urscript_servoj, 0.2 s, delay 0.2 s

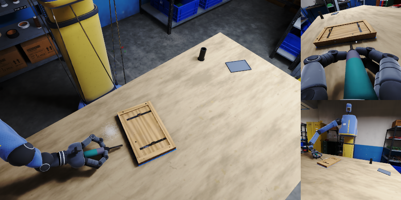R joints 31 53 -68 76 -28 39 128, 685 -280 46, 20 89 -40, 93 -30 -21, 17, tips 0 -20 157, 15 19 159, -15 19 158. Torso joints 947. Base. Camera 1115 -348 954, -47 37 -80, 61 79 1
servoj([0.5400, 0.9272, -1.1909, 1.3291, -0.4827, 0.6772, 2.2332])
rq_move(227)
set_thumb([0.000, -0.020, 0.157])
set_index([0.015, 0.019, 0.159])
set_middle([-0.015, 0.019, 0.158])
set_torso([0.947])
set_base([0.000, 0.000, 0.0000])

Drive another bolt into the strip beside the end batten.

servoj([0.5394, 0.9350, -1.1860, 1.3476, -0.4884, 0.6508, 2.2519])
rq_move(252)
set_thumb([0.000, -0.007, 0.149])
set_index([0.015, 0.009, 0.155])
set_middle([-0.015, 0.007, 0.152])
set_base([0.000, 0.000, 0.0003])
